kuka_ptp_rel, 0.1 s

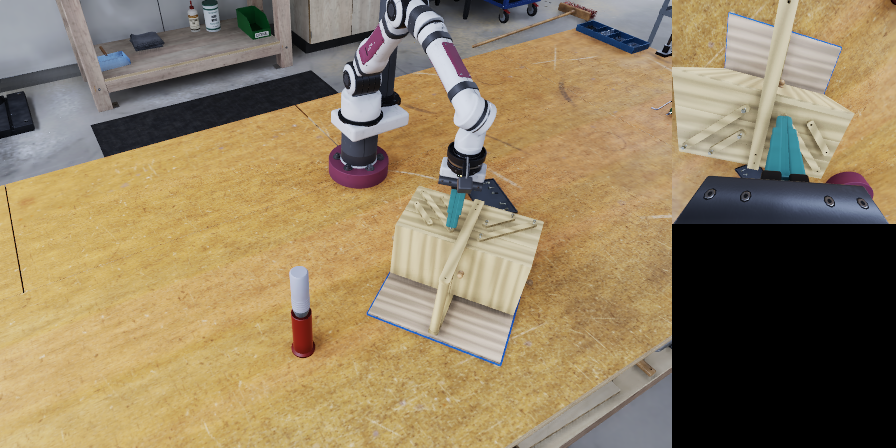R joints 8 34 81 -22 76 -163, 454 -66 187, 0 0 -100, -73 -68 0, 0. Camera 1007 -669 880, -64 38 -67, 50 86 1

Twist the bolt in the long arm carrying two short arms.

PTP_REL {A1 0.00, A2 -0.01, A3 0.01, A4 0.01, A5 -0.02, A6 0.98}
GRIP(0.1)
